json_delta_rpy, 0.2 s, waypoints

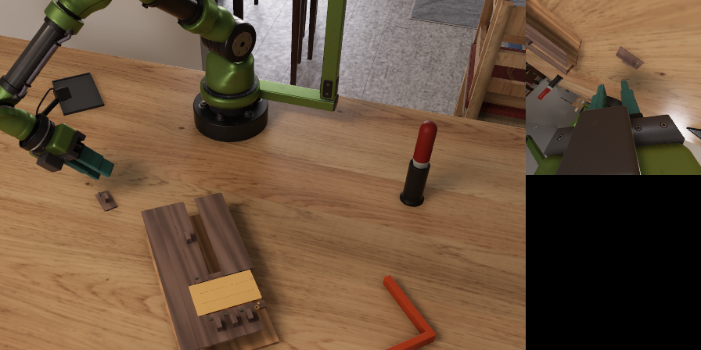R 319 -150 78, -34 57 -75, -17 -82 -55, 28. Camera 1050 395 856, -70 -21 -68, -29 96 1

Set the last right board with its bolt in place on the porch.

{"arm": {"position": {"x": 1.5, "y": 2.0, "z": -0.9}, "rotation": {"roll": -5.3, "pitch": -9.2, "yaw": 11.5}}}
